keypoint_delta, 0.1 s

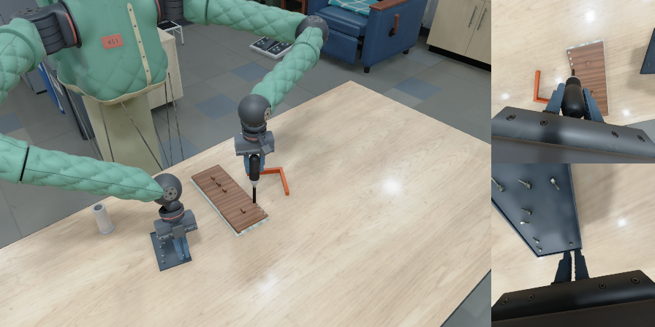R -203 904 660, 15 93 -34, 91 0 41, 7. L 8 757 865, -1 100 0, -99 -1 -14, 32. Base. Camera 1693, -2 65 76, 100 2 0

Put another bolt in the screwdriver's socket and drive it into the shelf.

R501504501494499497503499500 L499503500532501504468500495 B500500500
